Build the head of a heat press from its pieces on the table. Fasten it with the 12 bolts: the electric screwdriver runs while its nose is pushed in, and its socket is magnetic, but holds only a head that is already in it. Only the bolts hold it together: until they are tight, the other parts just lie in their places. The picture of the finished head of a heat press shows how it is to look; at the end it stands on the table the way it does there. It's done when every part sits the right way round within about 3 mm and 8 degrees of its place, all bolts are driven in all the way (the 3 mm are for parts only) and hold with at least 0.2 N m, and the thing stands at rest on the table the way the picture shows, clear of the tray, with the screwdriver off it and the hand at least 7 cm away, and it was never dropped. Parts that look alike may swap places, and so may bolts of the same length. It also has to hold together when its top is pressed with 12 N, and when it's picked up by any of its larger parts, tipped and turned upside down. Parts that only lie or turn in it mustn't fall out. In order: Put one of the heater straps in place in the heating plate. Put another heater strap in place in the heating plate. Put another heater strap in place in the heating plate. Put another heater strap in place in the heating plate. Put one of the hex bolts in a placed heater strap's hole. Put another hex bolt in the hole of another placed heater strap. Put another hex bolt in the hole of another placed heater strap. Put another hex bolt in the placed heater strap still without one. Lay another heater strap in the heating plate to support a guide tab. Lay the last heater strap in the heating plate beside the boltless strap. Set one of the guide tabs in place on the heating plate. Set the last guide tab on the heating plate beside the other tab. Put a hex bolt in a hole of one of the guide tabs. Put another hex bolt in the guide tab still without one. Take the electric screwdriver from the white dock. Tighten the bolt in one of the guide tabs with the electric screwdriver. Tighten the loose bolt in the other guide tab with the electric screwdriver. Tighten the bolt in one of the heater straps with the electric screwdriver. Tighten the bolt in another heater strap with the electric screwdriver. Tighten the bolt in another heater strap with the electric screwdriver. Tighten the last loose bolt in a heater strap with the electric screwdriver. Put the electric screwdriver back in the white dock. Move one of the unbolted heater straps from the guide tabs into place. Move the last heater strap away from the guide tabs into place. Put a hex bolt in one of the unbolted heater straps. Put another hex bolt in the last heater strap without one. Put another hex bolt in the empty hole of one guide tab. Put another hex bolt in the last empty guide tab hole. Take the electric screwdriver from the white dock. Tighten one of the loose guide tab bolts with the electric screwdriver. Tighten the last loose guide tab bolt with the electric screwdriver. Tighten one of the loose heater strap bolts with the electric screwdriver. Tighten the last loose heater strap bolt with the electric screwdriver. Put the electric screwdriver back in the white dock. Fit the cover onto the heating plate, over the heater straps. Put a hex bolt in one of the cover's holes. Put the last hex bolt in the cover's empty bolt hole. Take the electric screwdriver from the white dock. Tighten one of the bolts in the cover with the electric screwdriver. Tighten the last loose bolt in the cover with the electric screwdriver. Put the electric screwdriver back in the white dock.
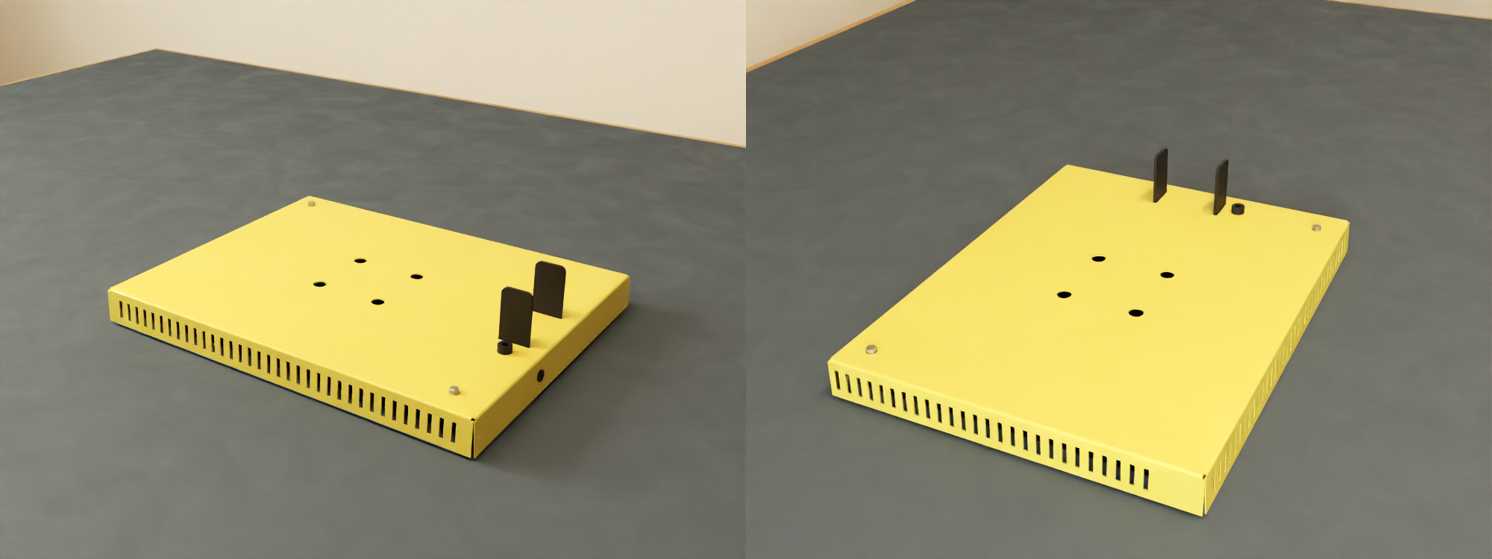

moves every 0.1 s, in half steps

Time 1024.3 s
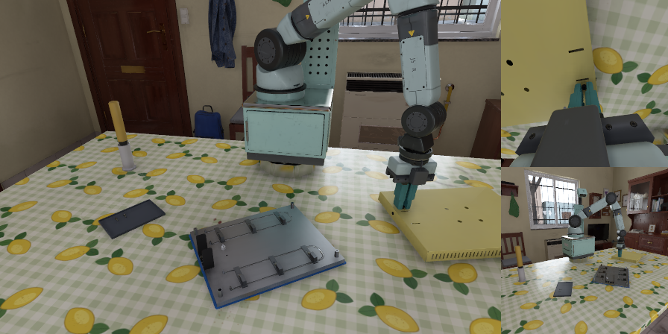C528 R593620426496600500400496492009e576486450

R507442477496492521500
R511434475495492524500
R515432476496492526500
R518434477496492526500
R520436476496490526500
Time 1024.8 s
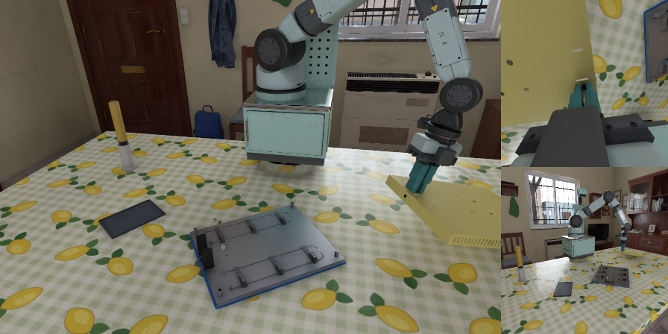C528 R596604421474596497405474486009e583482461

R521438478493490525500
R525438478494490527500
R530438478494490527500
R531444475493490525500
R528450474493488523500
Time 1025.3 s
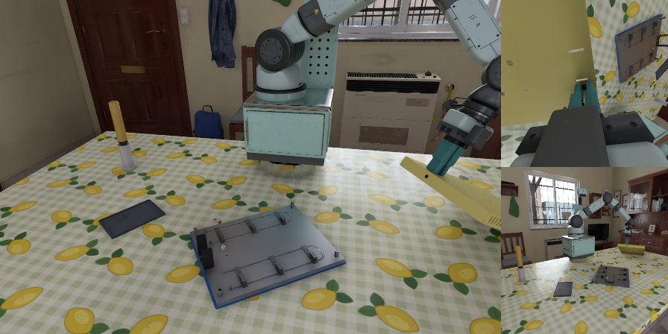C528 R602590416455589490413454480009e589484467

R520462467495486518500
R510474458496482511500
R492486458498482505500
R478494464498486501500
R462498473500490500500
